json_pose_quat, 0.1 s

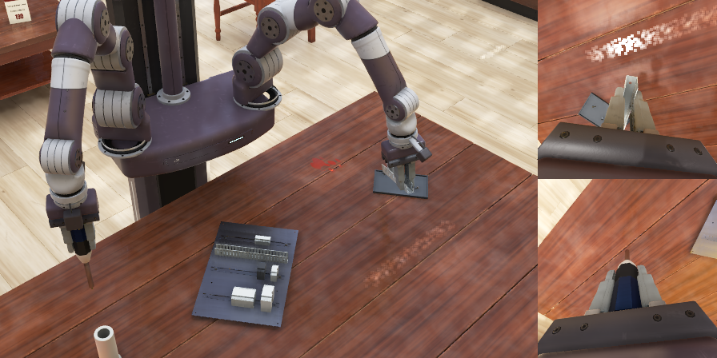R 333 -400 218, 0 0 -100, 32 95 0, 33. L 466 368 139, 14 11 -98, -29 -94 -15, 15. Base. Camera 1382 -608 1218, -65 41 -64, 53 85 1
{"right": {"position": [0.333, -0.400, 0.218], "rotation": [0.001, 0.163, 0.987, -0.001], "gripper": 0.033}, "left": {"position": [0.466, 0.368, 0.139], "rotation": [0.065, -0.984, 0.153, -0.059], "gripper": 0.015}, "base": [0.000, 0.000, 0.000]}

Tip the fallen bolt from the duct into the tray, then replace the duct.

{"right": {"position": [0.333, -0.400, 0.219], "rotation": [0.001, 0.163, 0.987, 0.000], "gripper": 0.000}, "left": {"position": [0.460, 0.327, 0.138], "rotation": [0.062, -0.969, 0.235, -0.046], "gripper": 0.008}}
